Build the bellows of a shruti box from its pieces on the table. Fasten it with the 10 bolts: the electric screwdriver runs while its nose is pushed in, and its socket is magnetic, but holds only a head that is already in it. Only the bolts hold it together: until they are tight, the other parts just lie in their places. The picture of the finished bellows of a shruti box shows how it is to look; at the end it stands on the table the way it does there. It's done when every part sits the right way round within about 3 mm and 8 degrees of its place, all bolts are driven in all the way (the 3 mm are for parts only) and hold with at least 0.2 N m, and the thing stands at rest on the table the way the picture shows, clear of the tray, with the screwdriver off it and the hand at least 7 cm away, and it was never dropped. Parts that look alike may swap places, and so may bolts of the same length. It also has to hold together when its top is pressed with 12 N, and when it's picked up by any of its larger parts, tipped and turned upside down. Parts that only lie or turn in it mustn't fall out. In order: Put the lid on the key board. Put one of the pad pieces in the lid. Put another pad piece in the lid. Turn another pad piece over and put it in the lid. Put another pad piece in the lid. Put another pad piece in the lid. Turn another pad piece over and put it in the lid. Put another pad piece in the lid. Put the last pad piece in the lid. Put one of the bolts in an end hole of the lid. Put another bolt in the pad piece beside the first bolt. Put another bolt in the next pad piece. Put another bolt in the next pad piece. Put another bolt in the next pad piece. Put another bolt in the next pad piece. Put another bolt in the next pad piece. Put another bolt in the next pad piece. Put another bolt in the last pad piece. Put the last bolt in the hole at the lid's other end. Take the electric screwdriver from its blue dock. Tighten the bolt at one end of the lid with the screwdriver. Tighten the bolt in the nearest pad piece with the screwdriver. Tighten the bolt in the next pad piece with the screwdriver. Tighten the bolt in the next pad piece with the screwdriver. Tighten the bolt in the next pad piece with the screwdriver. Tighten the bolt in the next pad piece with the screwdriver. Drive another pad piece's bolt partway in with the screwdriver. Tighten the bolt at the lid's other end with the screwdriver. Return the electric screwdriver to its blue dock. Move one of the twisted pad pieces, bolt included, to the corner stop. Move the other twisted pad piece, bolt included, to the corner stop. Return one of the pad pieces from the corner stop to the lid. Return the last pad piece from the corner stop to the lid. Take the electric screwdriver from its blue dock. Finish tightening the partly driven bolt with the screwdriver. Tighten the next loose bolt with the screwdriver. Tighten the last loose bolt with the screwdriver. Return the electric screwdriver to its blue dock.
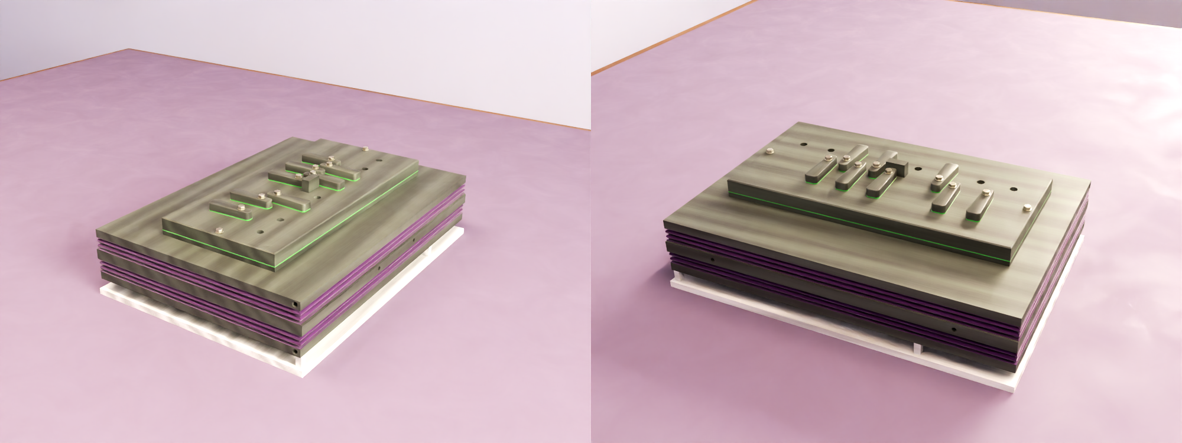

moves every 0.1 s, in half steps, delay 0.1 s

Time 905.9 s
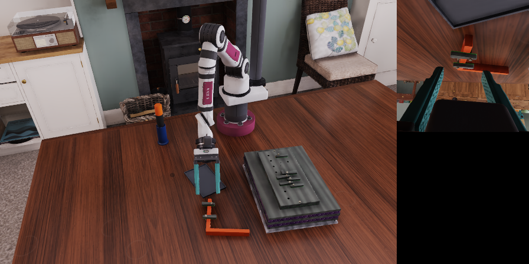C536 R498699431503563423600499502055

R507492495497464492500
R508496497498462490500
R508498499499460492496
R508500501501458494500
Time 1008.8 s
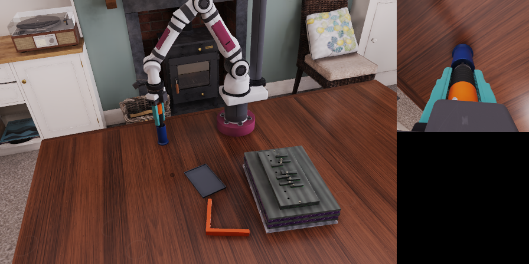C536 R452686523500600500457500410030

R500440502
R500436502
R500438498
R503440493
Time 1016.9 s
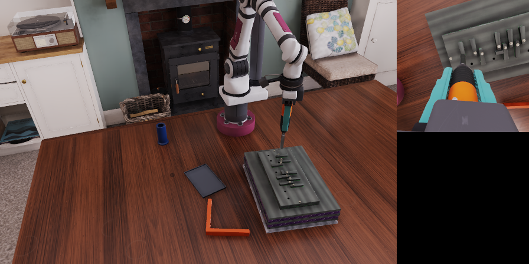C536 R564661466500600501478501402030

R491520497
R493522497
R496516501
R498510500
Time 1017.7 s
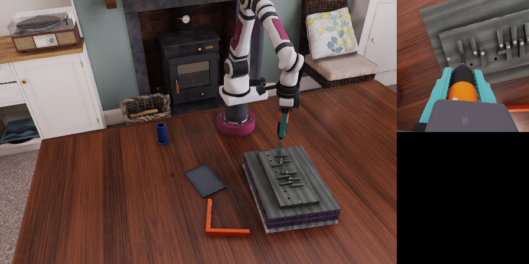C536 R563666466500600501478501402030

R500502500
hold
hold
hold
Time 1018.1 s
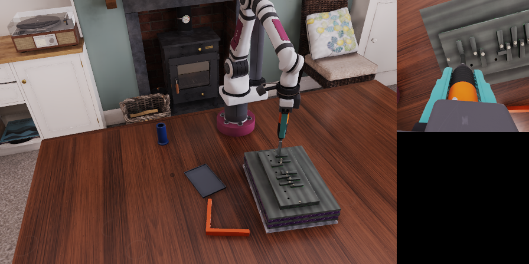C536 R563667466500600501478501402030

hold
hold
hold
hold
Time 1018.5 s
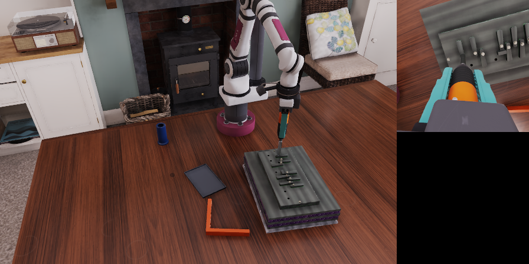C536 R563667466500600501478501402030

R500498500
R500496500
R502494500
hold
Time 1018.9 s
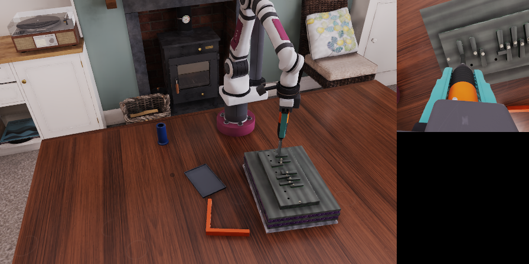C536 R563666466500600501478501402030

R498496500
R498498500
R498500500
R500502500
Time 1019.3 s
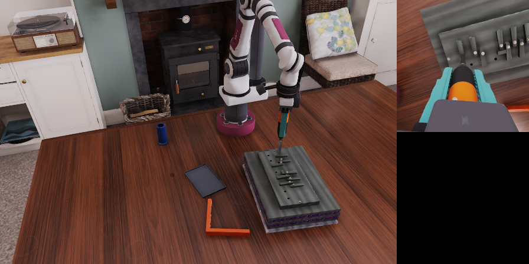C536 R563666466500600501478501402030

R500502500
R500502500
hold
hold
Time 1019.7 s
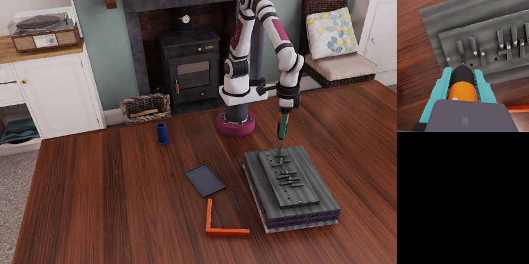C536 R563666466500600501478501402030

hold
hold
hold
hold
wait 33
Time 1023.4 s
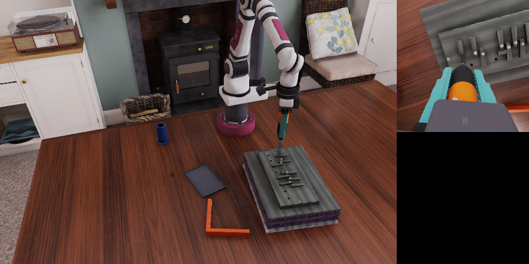C536 R563666466500600501478501402030

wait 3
R500500500
R500502500
R500504500
R502508500
R502508500
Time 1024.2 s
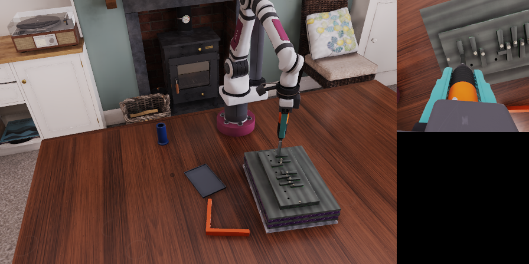C536 R563667466500600501478501402030

R500506500
hold
R500504500
R500502500
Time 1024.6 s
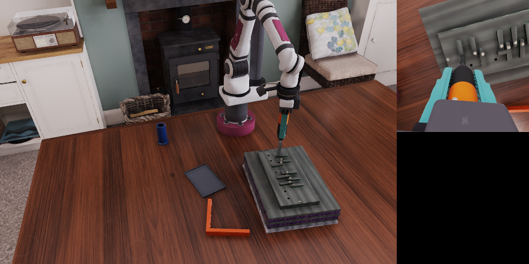C536 R562667466499600501478500402030

R502500500
R500500500
R500500500
hold
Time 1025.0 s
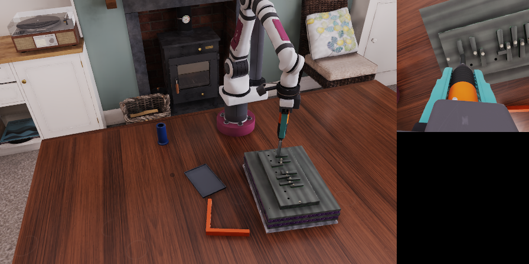C536 R563667466500600501478501402030

hold
hold
hold
hold
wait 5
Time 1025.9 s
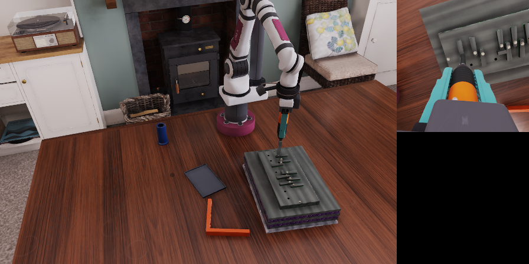C536 R563667466500600501478501402030

hold
hold
hold
hold
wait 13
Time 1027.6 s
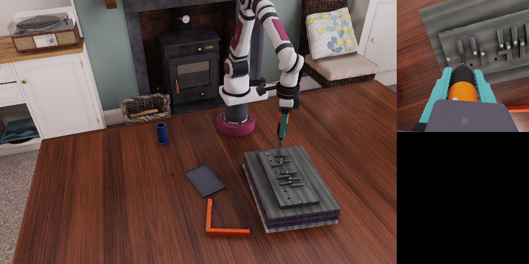C536 R563667466500600501478501402030

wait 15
R500500500
R500496500
R500494502
hold
R502498502
R502500500
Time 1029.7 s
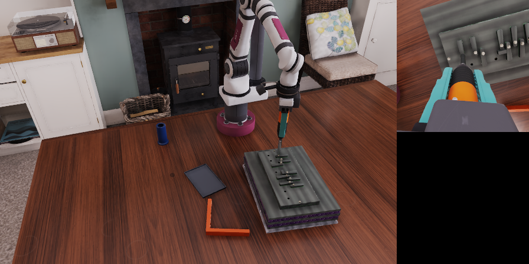C536 R563666466500600501478501402030

R500502500
R500502500
hold
hold
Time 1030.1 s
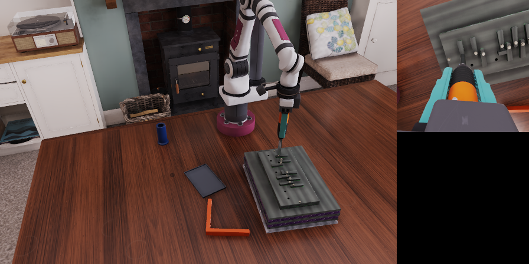C536 R563667466500600501478501402030

hold
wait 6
R500498500
R500496500
hold
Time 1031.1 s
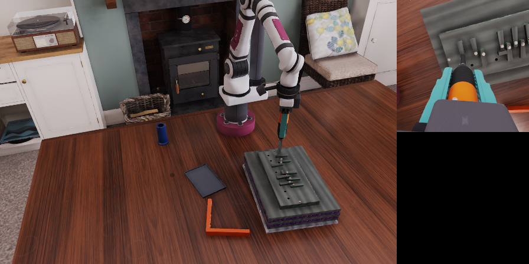C536 R563666466500600501478501402030

hold
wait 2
R498500498
hold
R500500500
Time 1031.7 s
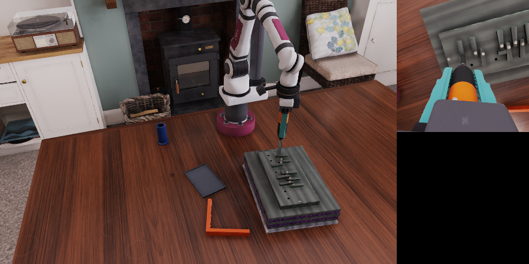C536 R563666466500600501478501402030

hold
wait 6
R500500498
R500502500
R500504500
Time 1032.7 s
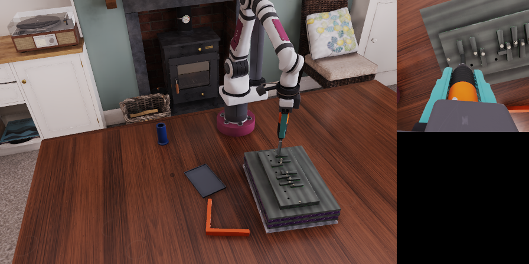C536 R563667466500600501478501402030

R500506500498500500500
R500508500
hold
R500506500
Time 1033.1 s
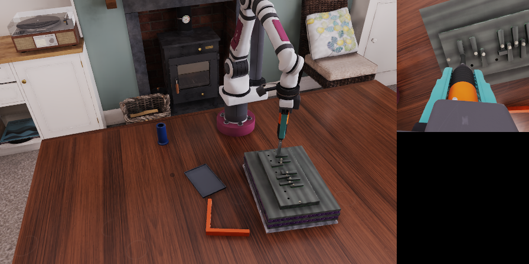C536 R563667466500600501478501402030

R500504498
R500502498
R500500498
R500498500
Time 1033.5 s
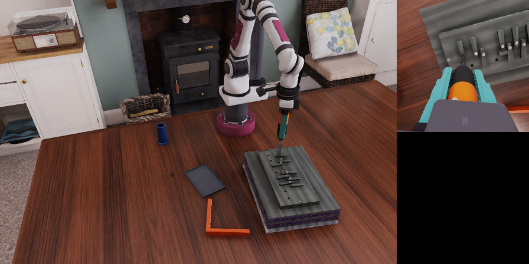C536 R563667466500600501478501402030

hold
hold
hold
hold
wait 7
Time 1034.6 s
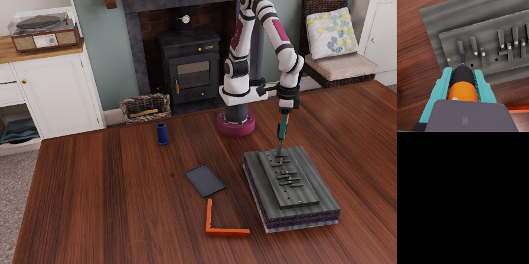C536 R563667466500600501478500402030

hold
hold
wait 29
R500502500
R500504500
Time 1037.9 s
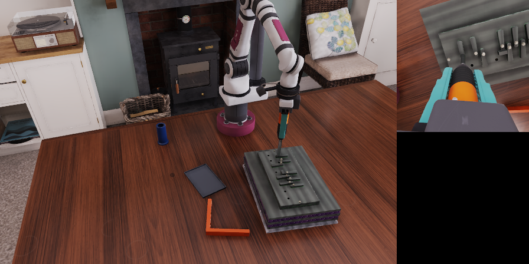C536 R563667466500600501478500402030

R500508500
R500510500
R500512500
R500512500
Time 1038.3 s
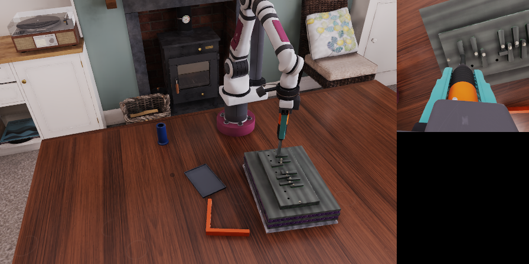C536 R563668466499600501478500402030

R500512500
hold
hold
R500512500
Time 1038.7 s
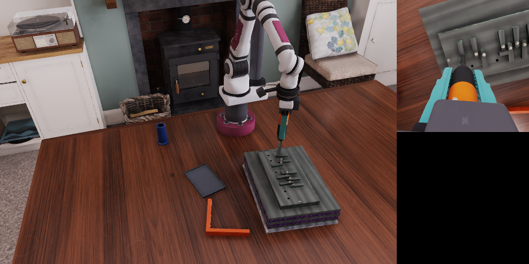C536 R563668466499600501478500402030

hold
hold
R500512500
R500512502
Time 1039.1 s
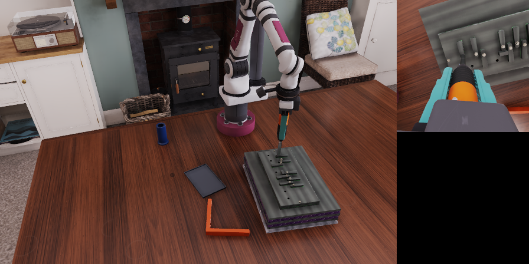C536 R563668466499600501478500402030

hold
hold
hold
R500512500
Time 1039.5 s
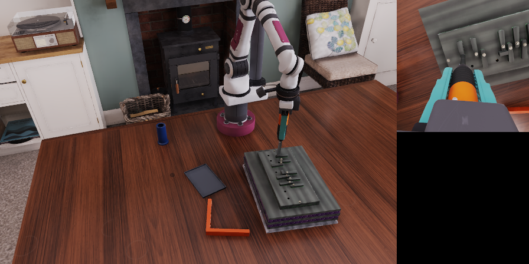C536 R563669466499600500478500402030

hold
hold
hold
hold
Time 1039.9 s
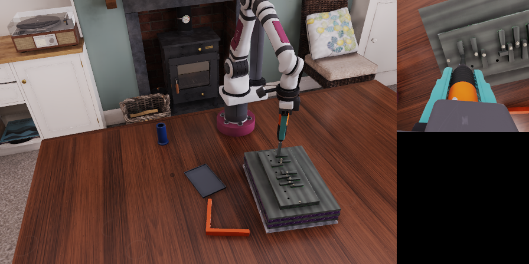C536 R563669466499600500478500402030

R498512500
hold
hold
R500512500
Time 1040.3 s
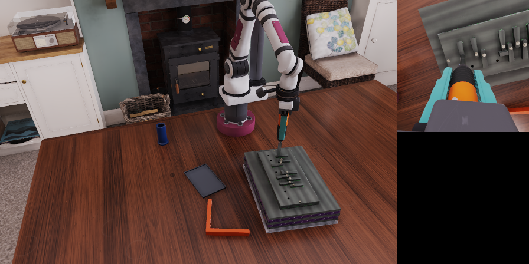C536 R563669466500600500478500402030

hold
hold
R500512500
hold
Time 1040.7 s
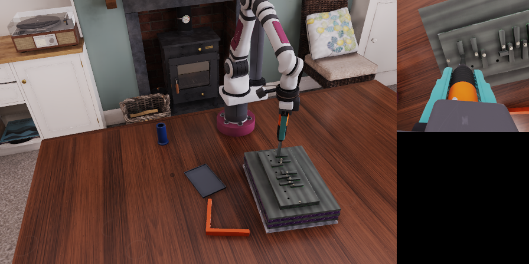C536 R563669466499600501478500402030

R500512500
hold
hold
hold
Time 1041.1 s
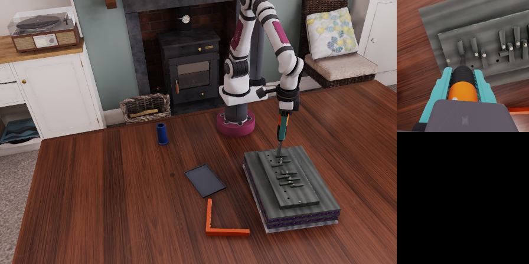C536 R563669466499600501478500402030

R500510500
R500508502
R500502502
R500500502
R500498502
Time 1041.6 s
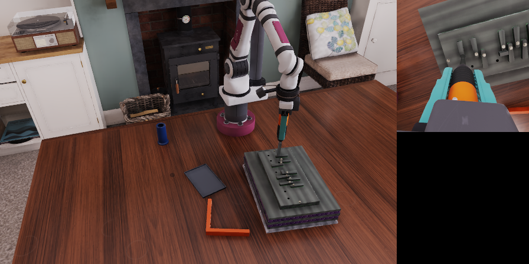C536 R563668466499600500478500402030

hold
hold
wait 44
R500498500
R500490502
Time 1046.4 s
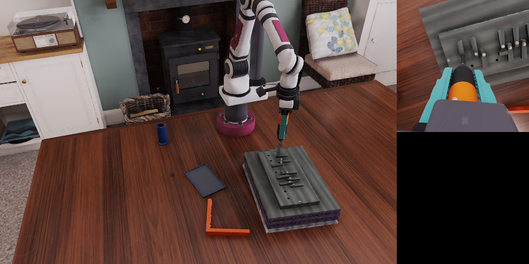C536 R563668466499600500478500402030

R500480500
R499472496
R500478486
R502490475
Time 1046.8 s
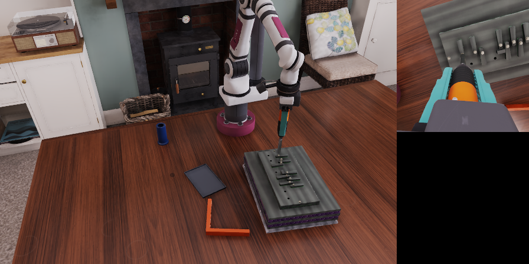C536 R563664465500600500478500402030

R504498471
R504502473
R503504479
R502504488
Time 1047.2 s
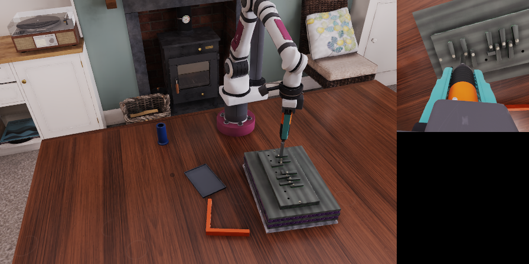C536 R563664460499600501478500402030

R501506496
R502504498
R502502500
R500502502
